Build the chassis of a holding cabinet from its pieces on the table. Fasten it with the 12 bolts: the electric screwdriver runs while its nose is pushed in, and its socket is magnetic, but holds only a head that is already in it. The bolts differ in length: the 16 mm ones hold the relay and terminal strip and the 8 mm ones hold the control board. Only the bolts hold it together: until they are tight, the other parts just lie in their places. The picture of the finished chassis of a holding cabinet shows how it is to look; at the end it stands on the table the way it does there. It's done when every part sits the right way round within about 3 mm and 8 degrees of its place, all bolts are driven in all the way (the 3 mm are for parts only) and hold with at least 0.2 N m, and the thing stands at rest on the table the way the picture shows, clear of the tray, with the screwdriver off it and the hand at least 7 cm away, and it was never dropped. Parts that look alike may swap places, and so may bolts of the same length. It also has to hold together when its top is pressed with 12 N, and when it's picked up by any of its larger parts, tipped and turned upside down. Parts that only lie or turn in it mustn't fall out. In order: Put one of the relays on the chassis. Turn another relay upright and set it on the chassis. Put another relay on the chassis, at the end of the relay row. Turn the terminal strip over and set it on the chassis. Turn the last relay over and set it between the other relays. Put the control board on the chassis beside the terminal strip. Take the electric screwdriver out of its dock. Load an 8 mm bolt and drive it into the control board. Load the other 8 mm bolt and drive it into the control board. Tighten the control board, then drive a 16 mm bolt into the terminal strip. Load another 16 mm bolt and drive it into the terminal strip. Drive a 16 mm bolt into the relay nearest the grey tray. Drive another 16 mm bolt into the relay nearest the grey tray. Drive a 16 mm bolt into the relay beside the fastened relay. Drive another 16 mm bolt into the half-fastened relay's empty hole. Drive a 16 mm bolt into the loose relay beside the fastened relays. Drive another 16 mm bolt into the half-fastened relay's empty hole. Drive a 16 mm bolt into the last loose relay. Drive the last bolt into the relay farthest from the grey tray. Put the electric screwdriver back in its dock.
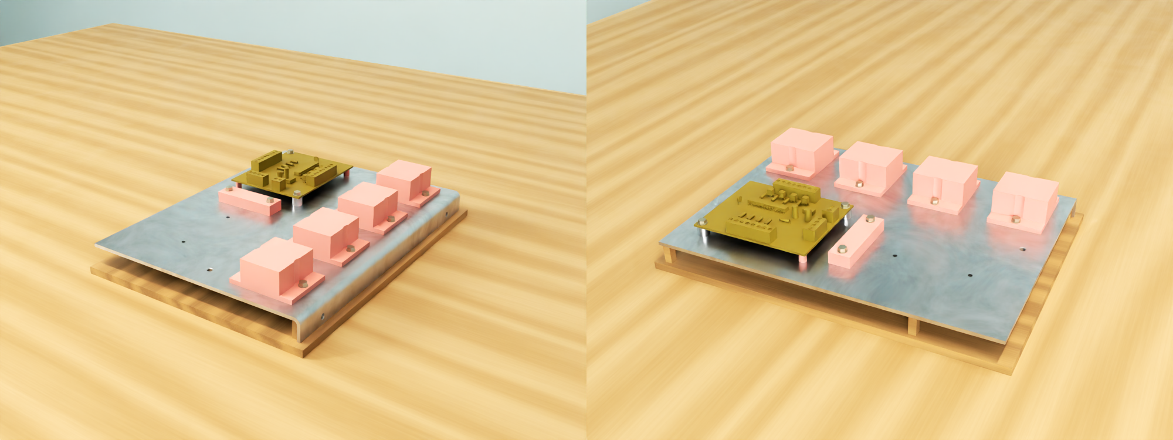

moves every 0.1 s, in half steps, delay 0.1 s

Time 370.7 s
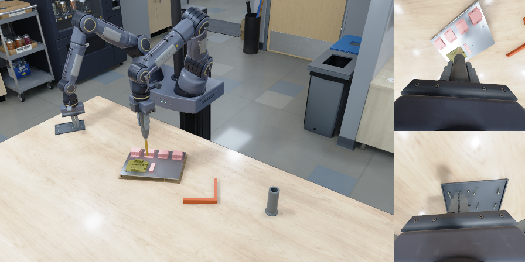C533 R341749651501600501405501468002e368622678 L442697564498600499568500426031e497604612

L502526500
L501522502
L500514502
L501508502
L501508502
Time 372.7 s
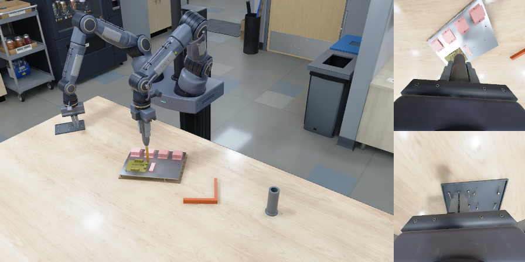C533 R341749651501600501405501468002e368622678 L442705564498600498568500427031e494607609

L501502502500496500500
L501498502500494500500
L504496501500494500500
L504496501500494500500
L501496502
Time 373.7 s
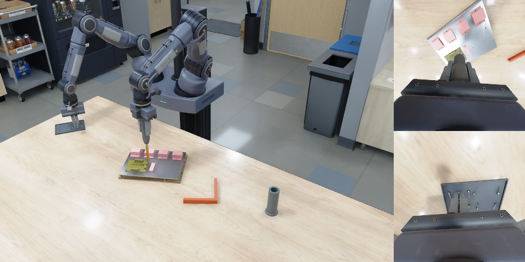C533 R341749651501600501405501468002e368622678 L442703564498600499571501430031e495606610

L501496502
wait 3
R501496502 L500496502
R501492502 L500492502
R504482501498498500500 L499486504
R509472498497496495500 L499478506
R518466492497490487500 L491470514
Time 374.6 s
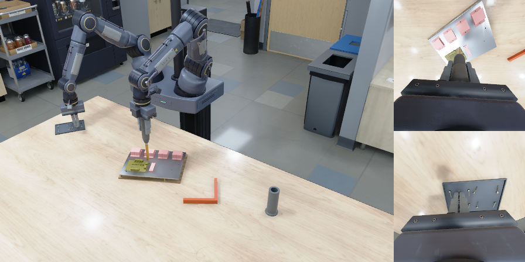C533 R342747651501600500406501467002e368621679 L442701565498600499571501430031e495605610

R533464483495482478500 L478466524
R551468473493472468500 L467462537
R570476465490464457500 L457464552500502500500
R584478458483460449500 L450466566
R591478453478456444500 L443468575500502500500
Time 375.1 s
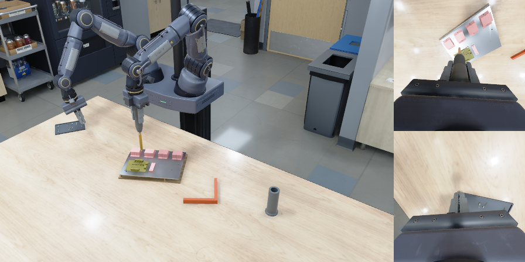C533 R355738644531595497421524444002e363620686 L433693574498600499571501430031e494602615

R592478450472456442500e447570508 L443468577500504500500
R594476448465458438500 L443468577
R592474448461462438500 L441468577500502500500
R593472446456468441500 L439468576500502500500
R586472448456474442500 L442468573500502500500
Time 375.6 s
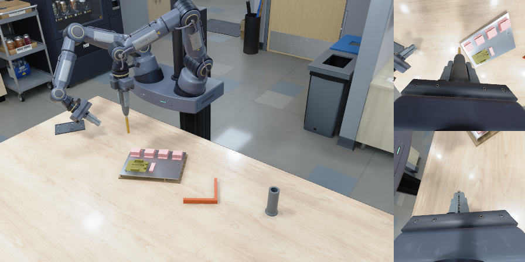C533 R380732630578563495467533412002e350639688 L417684595498600498569500428031e488598621

R582474449455478444500 L444468573
R572478457458482451500 L447472568500502500500
R561482467464488459500 L456478557
R544484477472492469500 L469482544501502502500
R528488484482494479500 L481488528
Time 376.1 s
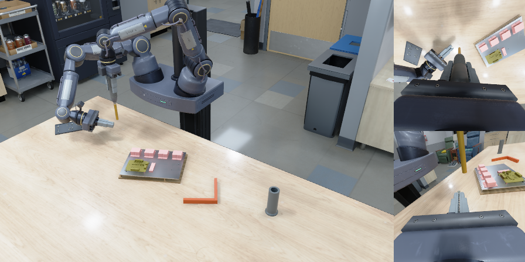C533 R398726618598520495494506400002e347663682 L402678612498600499568500427031e479597626

R516494491490498489500 L491492514
L497494505
hold
R501498502
hold
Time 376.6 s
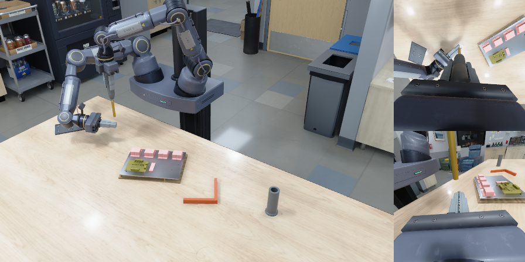C533 R401725616599512495495499400002e348670680 L400677615497600499568501427031e477597627

hold
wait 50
L502506500
L502516500
L502522499
L502520499e493508486
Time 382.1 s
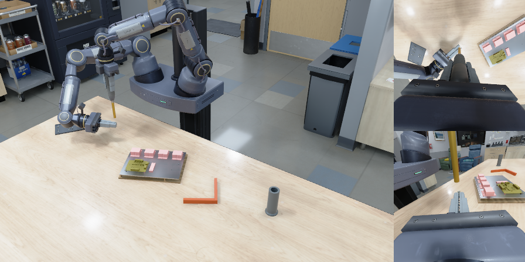C533 R401725616599512495496499400002e348669681 L400679615497600499568501427031e476598627

L502516499
L502514500
L502510500
L502508500
R502498500 L504508501
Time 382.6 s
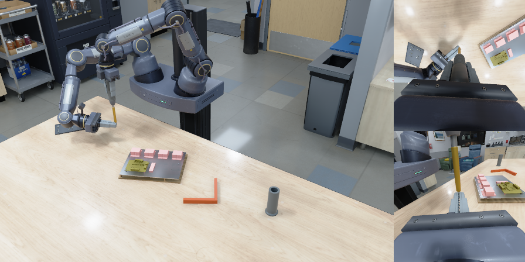C533 R401725616599512495496499400002e348669680 L400684614497600499568501427031e475599624

L503508503
L503510503
L503510503
L504508501
L504508501
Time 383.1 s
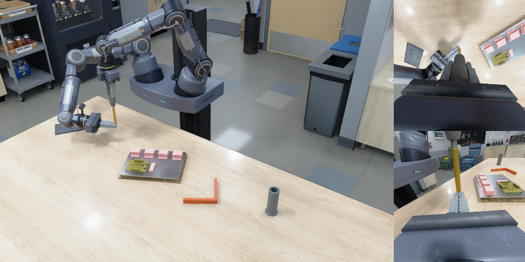C533 R401726616599513495495500400001e348669680 L400685614497600499568501427031e475599624

R504494501499500494500
R504494501498498489500
R504496501499498487500
R504496501499500487500
R503496503499500487500
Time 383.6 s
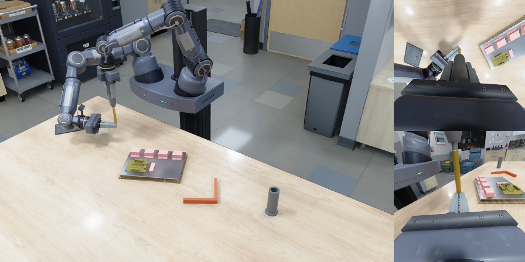C533 R401726616600508496496499400002e348672680 L401686614497600499568501427031e475599624

R501496502499500487500
hold
hold
L503498503
L501494502
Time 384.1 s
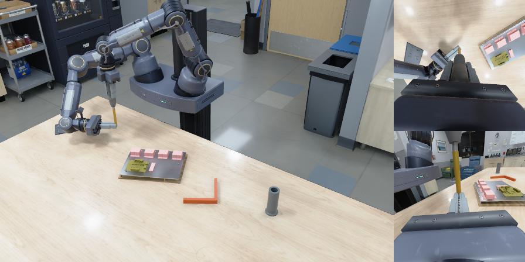C533 R401726616600500496496499400002e349677680 L401686614497600499568501427031e475599624

L501494502
hold
hold
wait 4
R503498503500500498515
R503498503500500500500
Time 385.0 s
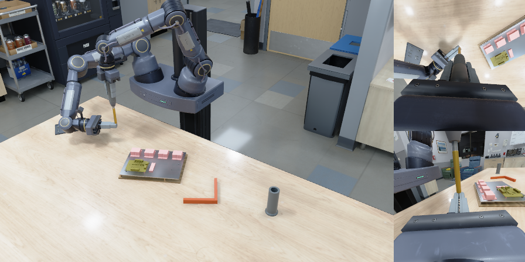C533 R401725616600500496496499400002e349677680 L401685614497600499568501427031e475599624

hold
R502498500
hold
L501498502500500500500
hold
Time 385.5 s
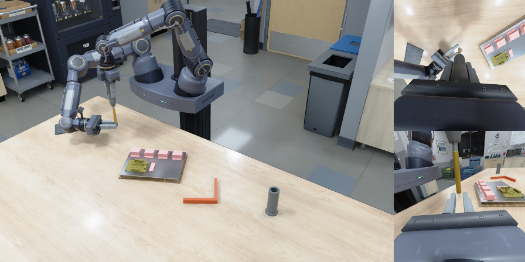C533 R402725616600500496496499400017e349676680 L401686614498600499568501427031e475599624

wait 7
R498500501 L501494502
R491500502 L501492502
R482500506503500505500 L501488502
R471502512510502511500 L501484502
R459504517516504520503 L504480499
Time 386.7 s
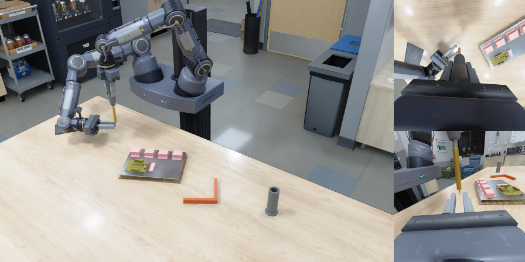C533 R399726617600502496496501400017e348676680 L400684614498600499568501427031e475599625

R445508524524506530500 L506476491
R435512532534508541496 L515480479
R429514539540512550500e494412525 L526488467
R425514542542516557492 L538498451e526502487
R420512543542520557500 L549504438
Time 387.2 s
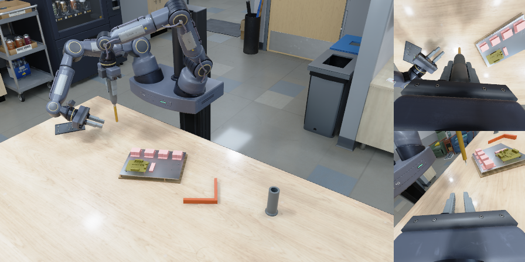C533 R381729625592540493482526405020e345659686 L404680609498600499568501427031e479599625

R419510541540524559490 L556508427
R416514544539530562500 L558514419
R416512544535534562500 L556512417
R417512546529536560500 L556512417
R417510546523538559500 L558514419
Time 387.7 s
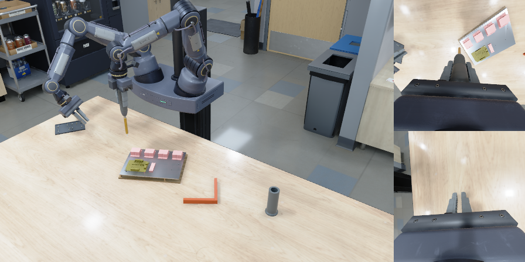C533 R358733637554584495439535429009e353632690 L419684587498600499568501427031e487599620

R411506545519540558500 L562520420
R421508541515536551500 L563518424
R437514535510530543500 L562514426
R455520526507522532500 L560514428
R474522516505514522500 L553520430
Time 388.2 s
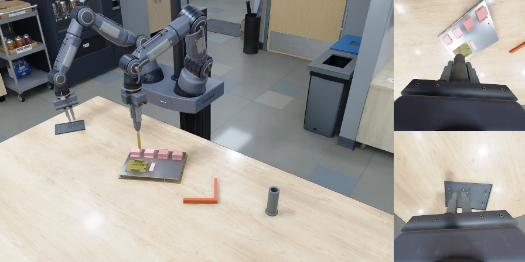C533 R338736647508600498409507458009e364618687 L436689565498600499568501427031e493603614

R488522509503508513500 L544522436
R497518503e496512491 L535518449
R501512504 L526512467
L516508485
L507504496
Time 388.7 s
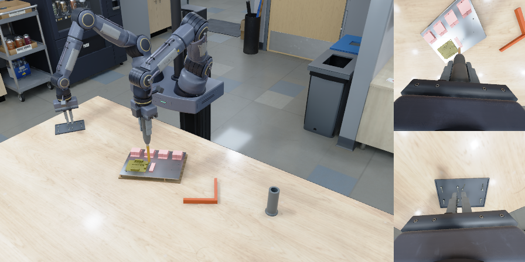C533 R335741649500600500407500463009e366619684 L446695551498600499568501427031e495608608

hold
hold
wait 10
R502500500 L502500500
R503502503 L502506499
R505508503 L503512497
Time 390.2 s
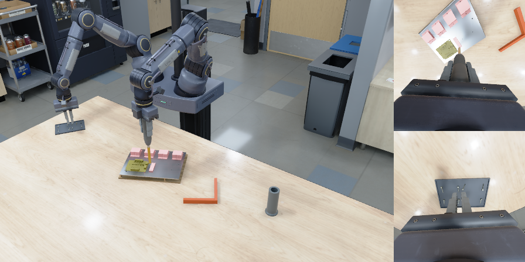C533 R335741649500600500407500463009e366619684 L446696551498600499568501427031e496608607

R503518503502500500500 L501516496
R503524503 L500518498
R501524502 L502514500
R501520502 L503508503
R501516502 L501504504
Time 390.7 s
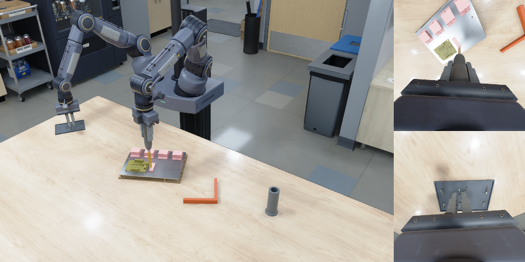C533 R336746649500600501407501463009e365622681 L446700550498600499568501427031e495610605

R501512502 L500506502
R501512502 L500506502
L500506502
hold
hold
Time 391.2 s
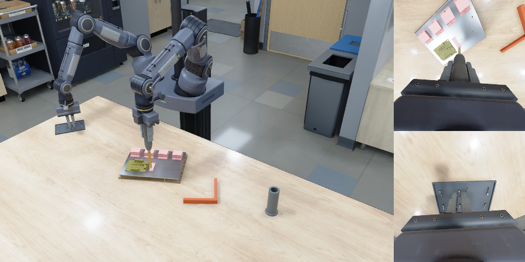C533 R336748649500600500407500463009e364624680 L446701550498600498568500427031e494611605

hold
hold
hold
hold
hold
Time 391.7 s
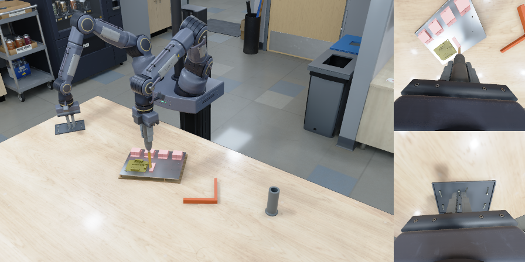C533 R336748649499600500407499463009e364624680 L446701550498600498568500427031e494611605

hold
hold
R505508503
R503504503
R503496503
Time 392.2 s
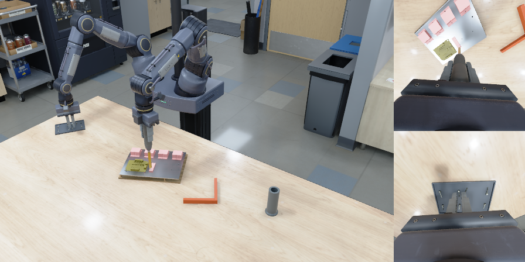C533 R336748649499600500407499463009e364624680 L446701550498600498568500427031e494611605

R501486502
R501474502
R501468502
R501472502
R501482502
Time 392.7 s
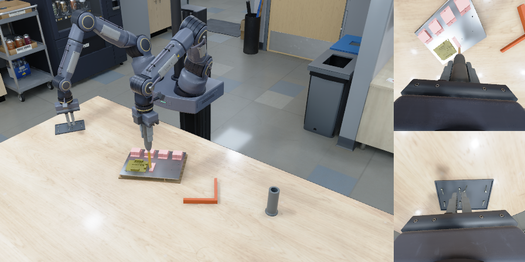C533 R336743649500600501407500463009e366620682 L446701550498600498568500427031e494611605

R501488502
hold
hold
hold
hold
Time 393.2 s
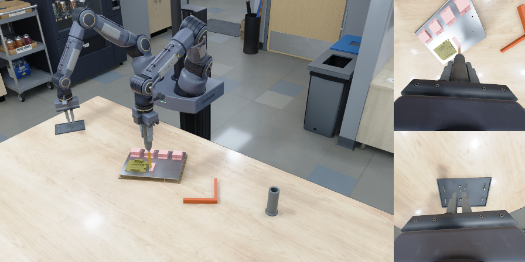C533 R336741650500600501407500463009e367619683 L446701550498600498568500427031e495611605

hold
hold
hold
hold
hold
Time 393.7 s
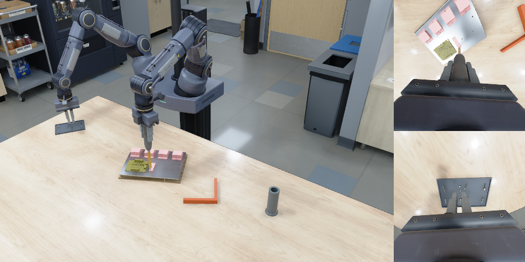C533 R336741650500600501407500463009e367619683 L446701550498600498568500427031e495611605

hold
hold
hold
hold
hold
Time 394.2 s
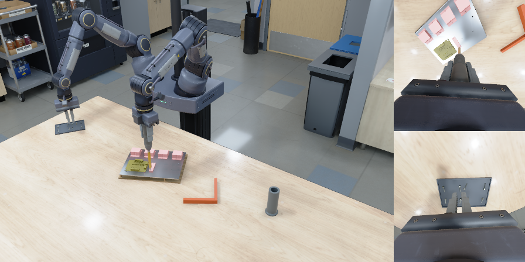C533 R336741650500600501407500463009e367619683 L446701550498600498568500427031e495611605

hold
hold
hold
hold
hold
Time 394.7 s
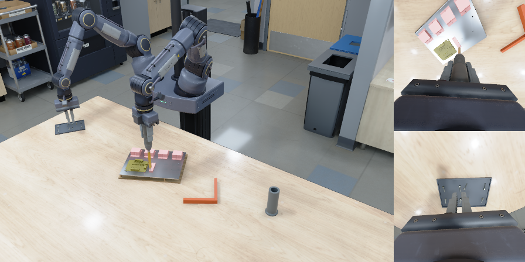C533 R336741650500600501407500463009e367619683 L446701550498600498568500427031e495611605

hold
hold
hold
hold
R500500500
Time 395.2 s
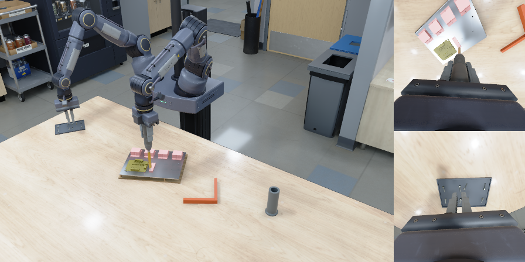C533 R336741650500600501407500463009e367619683 L446701550498600498568500427031e495611605

R500502500 L503506505
R500506500 L503506507
R500512500
R500520500
R500524498
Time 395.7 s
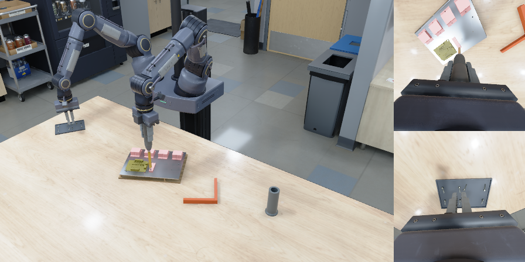C533 R336742649500600501407500463009e366620682 L446701550498600498568500427031e495610605

R500526500
R501520502
R501514504
R501512502
R501512502
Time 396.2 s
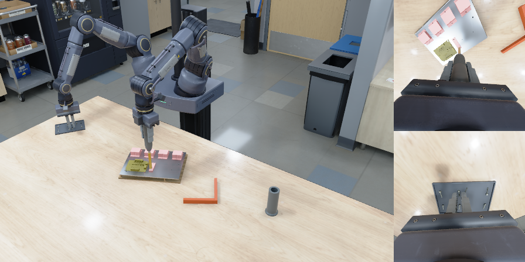C533 R336748649500600500407500463009e365624680 L446702550498600498568500427031e495610605

R501512502
hold
hold
hold
hold
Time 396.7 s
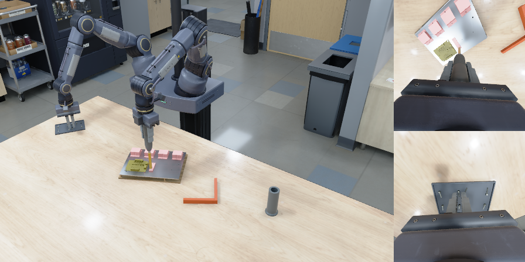C533 R335748649499600500407500463009e365624680 L446702550498600499568501427031e495611605

R503508503
R503504503
R501496504
R499484504
R501472502
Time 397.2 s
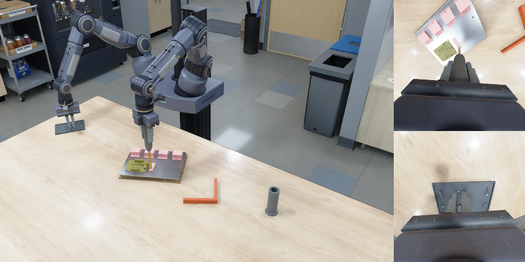C533 R336747649500600501407500463009e365623680 L446702550498600499568501427031e495611605

R506466501
R504472501
R502482500
R501490502
hold
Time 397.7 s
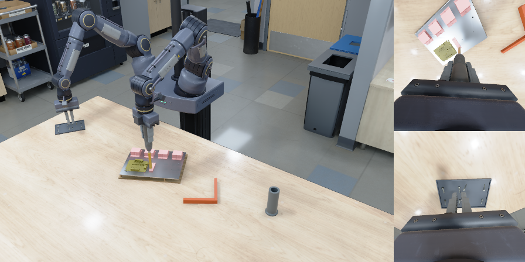C533 R336741649500600501407500463009e367619683 L446702550498600499568500427031e495611605

hold
hold
R500498500
hold
hold
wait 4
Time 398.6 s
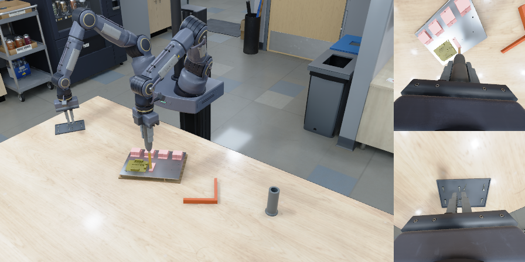C533 R336740649500600501407500463009e367619683 L446702550498600499568500427031e495611605

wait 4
R501502502
R500506502500502500500 L501502504
R499510504498504500500 L499504504
R499518504498506500500 L500506502
R501522504 L500508502
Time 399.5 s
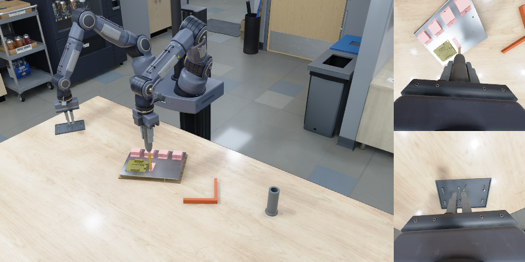C533 R336742649500600500406500465009e366619682 L446703550498600498568500427031e495611605

R501524502500502500500e487520493 L500510502
R502522500500502500500 L501510502
R501520502
R501514502 L501508504
R501512502 L501508504
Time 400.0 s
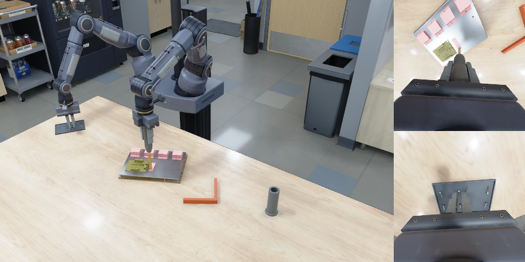C533 R336748649500600500406500467009e364623681 L446704550498600498568500427031e494611604

R501512502
R501512502
hold
hold
hold
